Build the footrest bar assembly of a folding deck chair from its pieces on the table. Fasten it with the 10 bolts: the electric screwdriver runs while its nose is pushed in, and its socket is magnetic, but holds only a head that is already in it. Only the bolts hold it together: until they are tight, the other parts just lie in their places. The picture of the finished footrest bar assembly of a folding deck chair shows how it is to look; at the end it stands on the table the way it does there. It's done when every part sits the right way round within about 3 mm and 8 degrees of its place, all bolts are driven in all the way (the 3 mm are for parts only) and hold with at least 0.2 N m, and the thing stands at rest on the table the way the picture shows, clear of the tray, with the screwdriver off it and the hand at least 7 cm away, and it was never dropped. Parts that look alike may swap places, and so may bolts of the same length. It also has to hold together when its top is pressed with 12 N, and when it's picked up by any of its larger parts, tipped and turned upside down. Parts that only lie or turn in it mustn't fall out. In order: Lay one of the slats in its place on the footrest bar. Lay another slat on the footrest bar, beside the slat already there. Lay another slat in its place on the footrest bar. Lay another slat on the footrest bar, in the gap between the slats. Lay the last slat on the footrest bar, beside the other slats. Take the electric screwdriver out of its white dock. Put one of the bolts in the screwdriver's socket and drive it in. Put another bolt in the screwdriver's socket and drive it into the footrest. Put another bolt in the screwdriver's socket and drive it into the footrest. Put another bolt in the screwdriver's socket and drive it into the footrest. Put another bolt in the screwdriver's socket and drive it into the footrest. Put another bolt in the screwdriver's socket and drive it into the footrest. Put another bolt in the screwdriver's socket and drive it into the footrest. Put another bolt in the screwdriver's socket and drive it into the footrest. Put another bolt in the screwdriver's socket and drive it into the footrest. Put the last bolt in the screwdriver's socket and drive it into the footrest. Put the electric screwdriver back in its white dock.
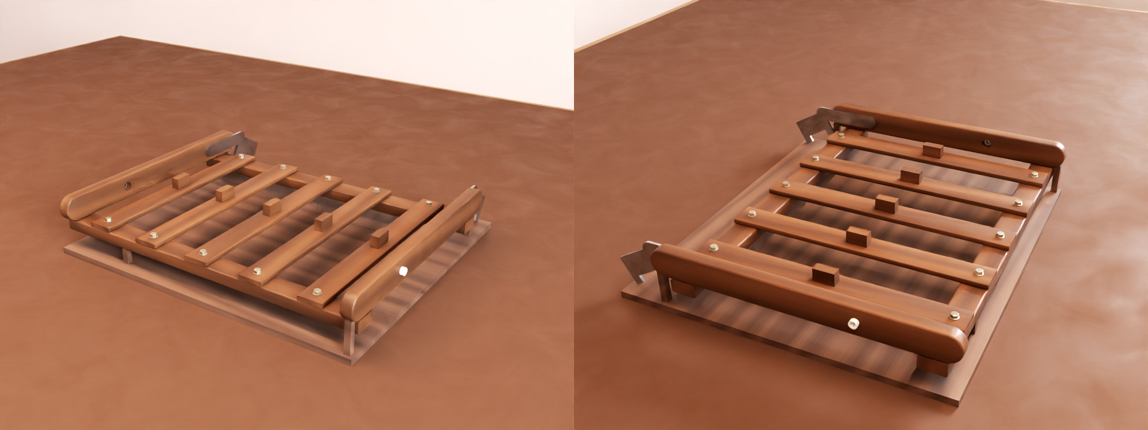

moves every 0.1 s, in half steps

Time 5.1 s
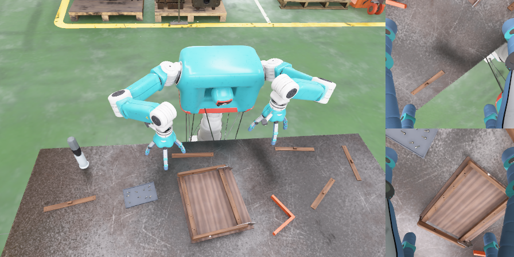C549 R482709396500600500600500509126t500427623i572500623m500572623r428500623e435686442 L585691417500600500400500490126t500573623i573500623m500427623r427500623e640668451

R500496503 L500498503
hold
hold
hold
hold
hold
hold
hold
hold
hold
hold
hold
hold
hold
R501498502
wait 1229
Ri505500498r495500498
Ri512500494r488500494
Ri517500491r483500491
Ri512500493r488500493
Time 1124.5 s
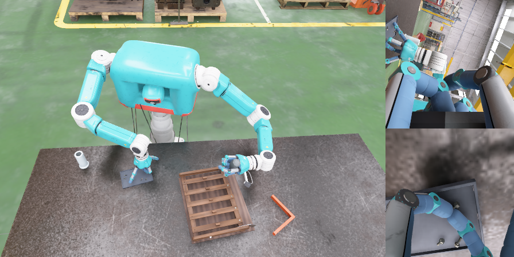C549 R452777416499600499576500435000t500495611i588500615m500506611r410500614e388711447 L538727392402499481517460410000t500500613i506500577m500489577r492500577e596733474

R500476503t500507495i495500503m500490492r501500501 Lt501499500i515499440m503488440r486497440
R500476503m500489492r502500501 Lt501499500i515499440m503488440r487497439
R501482502t500507494i496500502m500488490 Lt501500500i515499440m503488440r486497440
R500490500t500508494i496500502m500487490r502500501 Lt501500500i515499440m503488440r487497439
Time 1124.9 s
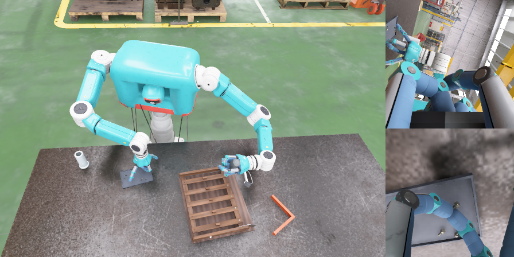C549 R452774416500600499576500435000t500495611i583500618m500506611r412500615e387709446 L538727392402499481517460410000t500499613i506500577m500489577r492500577e596733474

R500494500t500508493i496500502m500486489r504500503 Lt501500500i515499440m503488440r486497440
Rt500509493i496500502m500486488r506500504 Lt501500500i515499440m503488440r487497439
Rt500509492i497500502m500485487 Lt501500500i515499440m503488440r486497440
Rt500510491i497500502m500484486r503500501 Lt501500500i515499440m503488440r487497439
Ri497500502r502500501 Lt501500500i515499440m503488440r486497440
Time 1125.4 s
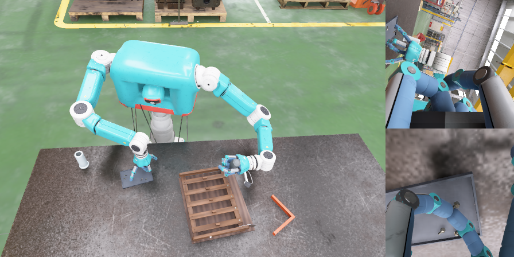C549 R452773416500600499576500435000t500495611i578500620m500505611r418500619e387709446 L538727392402499481517460410000t500500614i506500577m500489577r492500577e596733474

Rr503500501 Lt501500500i515499440m503488440r487497439
Ri498500501r505500502 Lt501500500i515499440m503488440r486497440
Lt501500500i515499440m503488440r487497439
Rr504500502 Lt501500500i515499440m503488440r486497440
Ri499500500 Lt501500500i515499440m503488440r487497439
Lt501500500i515499440m503488440r486497440
Lt501500500i515499440m503488440r487497439
Lt501500500i515499440m503488440r486497440
Lt501500500i515499440m503488440r487497439
Lt501500500i515499440m503488440r486497440
Lt501500500i515499440m503488440r487497439
Lt501500500i515499440m503488440r486497440
Lt501500500i515499440m503488440r487497439
Lt501500500i515499440m503488440r486497440
Lt501500500i515499440m503488440r487497439
Lt501500500i515499440m503488440r486497440
Lt501500500i515499440m503488440r487497439
Lt501500500i515499440m503488440r486497440
Lt501500500i515499440m503488440r487497439
Lt501500500i515499440m503488440r486497440
Lt501500499i515499440m503488440r487497439
Lt501499499i515499440m503488440r486497440
Lt501499499i515499440m503488440r487497439
Lt501499500i515499440m503488440r486497440
Lt501499500i515499440m503488440r487497439
Lt501499500i515499440m503488440r486497440
Lt501500500i515499440m503488440r487497439
Lt501500500i515499440m503488440r486497440
Lt501500500i515499440m503488440r487497439
Lt501500500i515499440m503488440r486497440
Lt501500500i515499440m503488440r487497439
Lt501500500i515499440m503488440r486497440
Lt501500500i515499440m503488440r487497439
Lt501500500i515499440m503488440r486497440
Lt501500500i515499440m503488440r487497439
Lt501500500i515499440m503488440r486497440
Lt501500500i515499440m503488440r487497439
Lt501500500i515499440m503488440r486497440
Lt501500500i515499440m503488440r487497439
Lt501500500i515499440m503488440r486497440
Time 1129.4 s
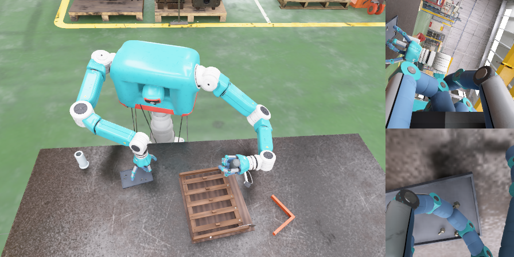C549 R452774416500600499576500435000t500495611i575500622m500505611r425500622e387709446 L538727392402499481517460410000t500500614i506500577m500489577r492500577e596733474

Lt501500500i515499440m503488440r487497439
Lt501500500i515499440m503488440r486497440
Lt501500500i515499440m503488440r487497439
Lt501500500i515499440m503488440r486497440
Lt501499500i515499440m503488440r487497439
Lt501499500i515499440m503488440r486497440
Lt501499499i515499440m503488440r487497439
Lt501500499i515499440m503488440r486497440
Lt501500500i515499440m503488440r487497439
Lt501500500i515499440m503488440r486497440
Lt501500500i515499440m503488440r487497439
Lt501500500i515499440m503488440r486497440
Lt501500500i515499440m503488440r487497439
Lt501500500i515499440m503488440r486497440
Lt501500500i515499440m503488440r487497439
Lt501500500i515499440m503488440r486497440
Lt501500500i515499440m503488440r487497439
Lt501500500i515499440m503488440r486497440
Lt501500500i515499440m503488440r487497439
Lt501499500i515499440m503488440r486497440
Lt501499500i515499440m503488440r487497439
Lt501499500i515499440m503488440r486497440
Lt501500500i515499440m503488440r487497439
Lt501500500i515499440m503488440r486497440
Lt501500500i515499440m503488440r487497439
Lt501500500i515499440m503488440r486497440
Lt501500500i515499440m503488440r487497439
Lt501500500i515499440m503488440r486497440
Lt501500500i515499440m503488440r487497439
Lt501500500i515499440m503488440r486497440
Lt501500500i515499440m503488440r487497439
Lt501500500i515499440m503488440r486497440
Lt501500500i515499440m503488440r487497439
Lt501500500i515499440m503488440r486497440
Lt501500500i515499440m503488440r487497439
L498492501t501500500i515499440m503488440r486497440
L496490501t501500500i515499440m503488440r487497439
L486484498503500498500t501500500i515499440m503488440r486497440
L473476490506498498500t501500500i515499440m503488440r487497439
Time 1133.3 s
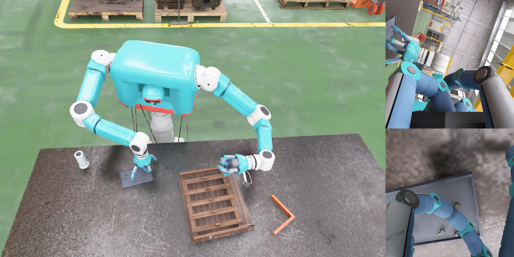C549 R452773416500600499576500435000t500495611i575500622m500505611r425500622e387709446 L536725391402500481518462409000t500500614i506500577m500489577r492500577e596732473

Rt500510492 L452472480510496500500t501500500i515499440m503488440r486497440
L430472473514496502500t501500500i515499440m503488440r487497439
R501496502499504498500 L414474468517496500500t501500500i515499440m503488440r486497440
R500494500496510498500 L410474465518496502500t501500500i515499440m503488440r487497439
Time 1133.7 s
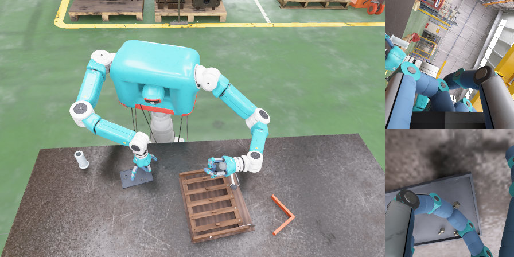C549 R452773416500600499575499434000t500495611i575500622m500506611r425500622e387709446 L520720384402500479521472406000t500500614i506500577m500489577r492500577e592731466

R500490497494520495500m500484485 L409478464518494502500t501500500i515499440m503488440r486497440
R500486493490532492500 L408484459518494502500t501500500i515499440m503488440r487497439
R500482490486544490500 L410490458518494502500t501500500i515499440m503488440r486497440
R502478489484554484500 L408492459521494502500t501500500i515499440m503488440r487497439
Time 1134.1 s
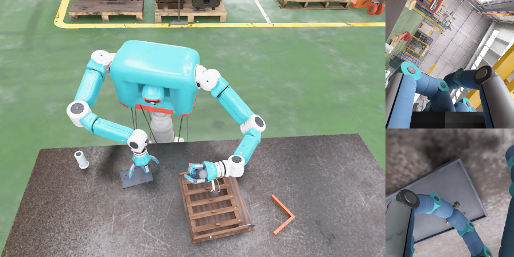C549 R453771413505599489554488416000t500495611i575500622m500506611r425500622e384710447 L500719374403500475525486404000t500500614i506500577m500489577r492500577e584730453

R502476489482558481500 L409494461521494502500t501500499i515499440m503488440r486497440
R501474487482560478500e473500504 L410500463519494503500t501500499i515499440m503488440r487497439
R501474487486562476500 L410508463519492503500t501500500i515499440m503488440r486497440
R501474487486562473500 L408514459519492503500t501499500i515499440m503488440r487497439
